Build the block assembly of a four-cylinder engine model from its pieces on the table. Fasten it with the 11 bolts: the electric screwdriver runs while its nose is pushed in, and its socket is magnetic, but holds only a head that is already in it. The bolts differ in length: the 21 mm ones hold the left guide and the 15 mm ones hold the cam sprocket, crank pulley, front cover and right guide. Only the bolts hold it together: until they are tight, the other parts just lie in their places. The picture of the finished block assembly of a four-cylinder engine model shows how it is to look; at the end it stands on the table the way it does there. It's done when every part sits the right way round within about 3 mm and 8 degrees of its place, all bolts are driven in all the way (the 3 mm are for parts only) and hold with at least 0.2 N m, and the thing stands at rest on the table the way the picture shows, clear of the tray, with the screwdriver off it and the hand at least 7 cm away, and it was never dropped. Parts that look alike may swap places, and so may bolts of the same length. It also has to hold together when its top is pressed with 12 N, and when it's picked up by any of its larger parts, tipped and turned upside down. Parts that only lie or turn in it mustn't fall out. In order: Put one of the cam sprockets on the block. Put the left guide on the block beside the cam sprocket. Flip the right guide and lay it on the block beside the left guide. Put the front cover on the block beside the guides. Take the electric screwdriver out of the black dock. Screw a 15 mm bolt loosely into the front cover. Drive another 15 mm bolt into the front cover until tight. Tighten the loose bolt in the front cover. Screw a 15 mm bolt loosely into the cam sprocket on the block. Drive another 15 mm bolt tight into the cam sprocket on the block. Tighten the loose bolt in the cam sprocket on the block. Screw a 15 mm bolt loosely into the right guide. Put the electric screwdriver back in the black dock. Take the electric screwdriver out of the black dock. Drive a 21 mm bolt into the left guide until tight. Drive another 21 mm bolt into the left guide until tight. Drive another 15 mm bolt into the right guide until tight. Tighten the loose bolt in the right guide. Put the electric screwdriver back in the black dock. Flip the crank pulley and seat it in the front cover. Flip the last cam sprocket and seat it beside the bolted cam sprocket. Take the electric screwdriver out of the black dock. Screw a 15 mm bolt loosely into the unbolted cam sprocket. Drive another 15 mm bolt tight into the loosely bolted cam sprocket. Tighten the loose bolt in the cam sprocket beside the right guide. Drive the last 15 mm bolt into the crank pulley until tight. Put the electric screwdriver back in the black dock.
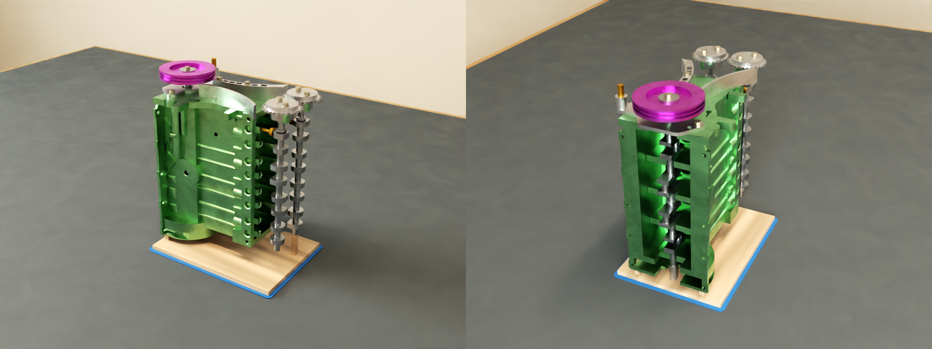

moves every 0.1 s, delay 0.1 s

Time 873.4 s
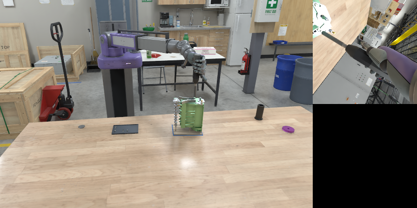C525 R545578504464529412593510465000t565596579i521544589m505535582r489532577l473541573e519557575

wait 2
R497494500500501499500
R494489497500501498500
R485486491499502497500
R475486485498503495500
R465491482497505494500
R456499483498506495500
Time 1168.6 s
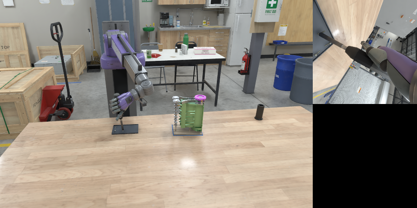C525 R435630518408534521481507402000t565596579i521546590m505538585r489535580l472542575e476600557

R510499498500496499500
R509499496500490500500
R507499495500485500500
R507499494500483499500
R508499494499483499500
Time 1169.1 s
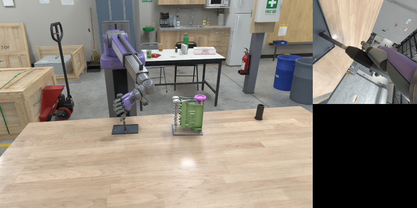C525 R440630514406534505498508400000t565596579i521546590m505538585r489535580l472542575e476600562

R508499494499483500500
R508499495500483500500
R508499495500483499500
R508499495500483499500
R508499494500483499500
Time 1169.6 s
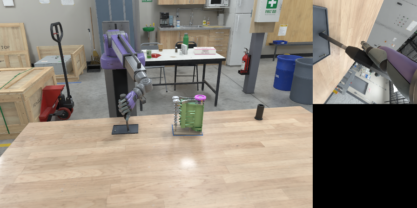C525 R444630510408534481523508403000t565596579i521546590m505538585r489535580l472542575e473600568

R509499494499483499500
R509499495499483499500
R509499496500483499500
R509499495500483500500
R510499495500483500500
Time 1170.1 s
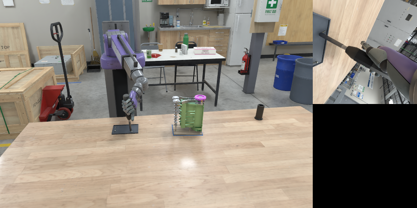C525 R451630506419534453552507415000t565596579i521546590m505538585r489535580l472542575e466600575

R511499496500483499500
R511499497500487499500
R510499498
R508499498
R506499498
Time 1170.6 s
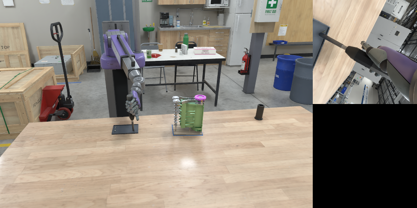C525 R457630504428534439566507425000t565596579i521546590m505538585r489535580l472542575e464600576

R503499499
R501499500
hold
hold
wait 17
R499495501
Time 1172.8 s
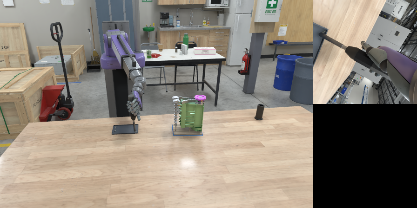C525 R458630503428534439566507425000t565596579i521546590m505538585r489535580l472542575e465600576

R499489502500502498500
R498488504500507495500
R497492506502512491500
R497498507503515489500
R496500507504516488500
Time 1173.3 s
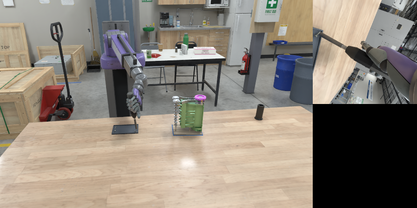C525 R457628505424542450556503417000t565596579i521546590m505538585r489535580l472542575e468595575

R495502507504516488500
R494503508505516488500
R494504509505516488500
R494505509505516488500
R493505510506516488500
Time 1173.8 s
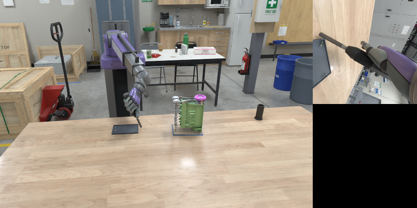C525 R454631510424560475532500405000t565596579i521546590m505538585r489535580l472542575e471592571

R493506511506516488500
R492506512506516488500
R492506512506516488500
R491506511506516488500
R492506511506516488500
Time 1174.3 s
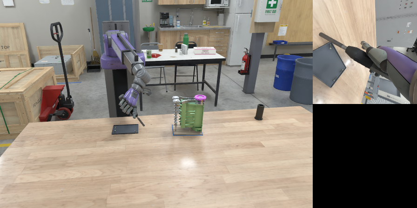C525 R451636516435576501505506400000t565596579i521546590m505538585r489535580l472542575e470588566

R492506512506516488500
R492505513506516488500
R491505513506517489500
R491505513506517489500
R491506514506517489500
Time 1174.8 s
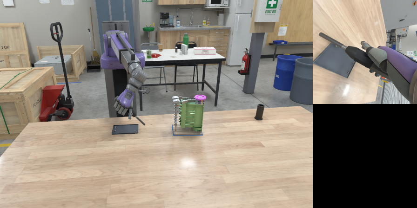C525 R448640524454585525479518404000t565596579i521546590m505538585r489535580l472542575e465586561

R490505514506516489500
R489505514505516490500
R489506514505517490500
R488507514505518490500
R488507514505518490500
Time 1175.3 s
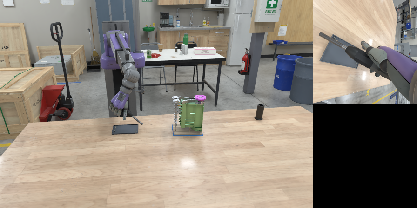C525 R444645531480588543457532415000t565596579i521546590m505538585r489535580l472542575e456586558

R487507514505517490500
R488507514505517491500
R488508514505518491500
R489509513505518491500
R490510513504517491500
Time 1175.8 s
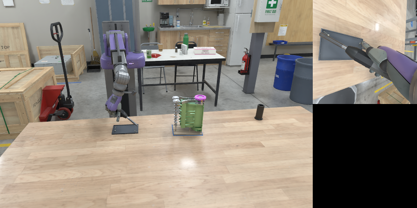C525 R440650538508585552440546435000t565596579i521546590m505538585r489535580l472542575e444588556

R492511512504515492500
R495511508503511494500
R498512503501506497500
R500509500
hold
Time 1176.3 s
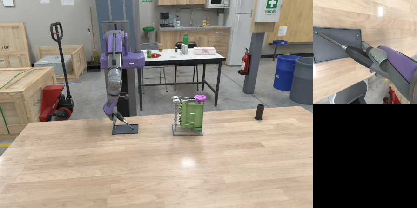C525 R438656542524581553435554447000t565596579i521546590m505538585r489535580l472542575e438593556

hold
hold
hold
R499498501
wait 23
R499500500499500499500
R499501500
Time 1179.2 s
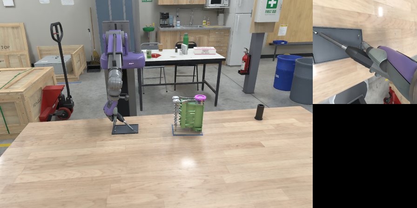C525 R438656541524581553435554447000t565596579i521546590m505538585r489535580l472542575e438593556

R499502501
R499501501499500500500
hold
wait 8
R499499501
hold
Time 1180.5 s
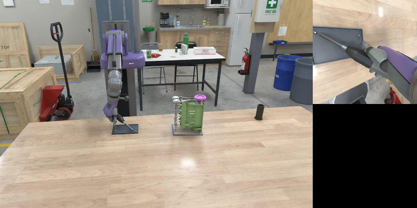C525 R438657541524581553435554446000t565596579i521546590m505538585r489535580l472542575e438594556

hold
hold
hold
hold
hold
hold
hold
hold
R499499501
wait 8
R500499500
hold
hold
hold
hold
hold
hold
hold
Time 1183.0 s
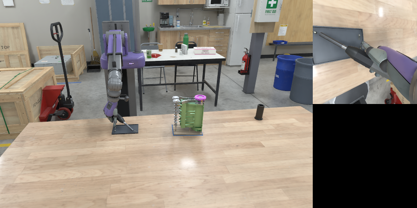C525 R438658541525582553435554446000t565596579i521546590m505538585r489535580l472542575e438595557

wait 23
R500498501
R502497502
R504496502500501501500
R504497501
R503498499
R502498498
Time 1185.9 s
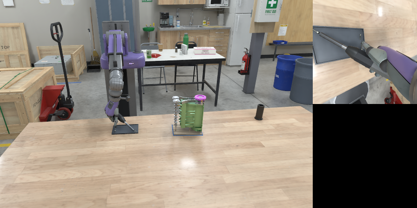C525 R440658542524582553434554447000t565596579i521546590m505538585r489535580l472542575e440595557

R502498499
R502499500
R501500500
R501499500
R501499500
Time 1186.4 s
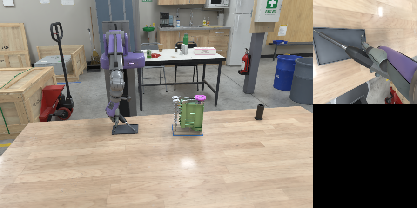C525 R441658541524582552434554447000t565596579i521546590m505538585r489535580l472542575e441595556

R501499499
hold
R500498500500500500500
hold
hold
hold
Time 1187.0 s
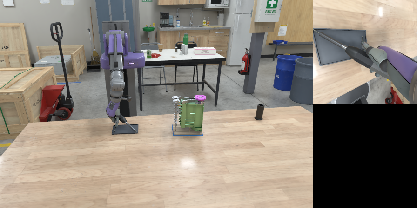C525 R442658541525581552435554447000t565596579i521546590m505538585r489535580l472542575e441595556

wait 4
R500499500
hold
R501498499
R500498499498498503500
R498500498493495506500
R497501497488492508500
R497502496486491509500
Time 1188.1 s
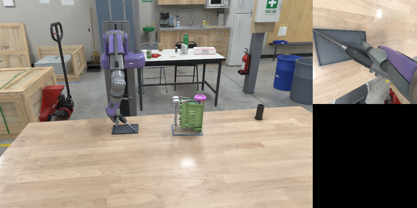C525 R441658540519585548435548441000t565596579i521546590m505538585r489535580l472542575e443595559

R497502496485491509500
R497501496485491509500
R497501496485491509500
R497500495486491510500
R497500495486491509500l500499498
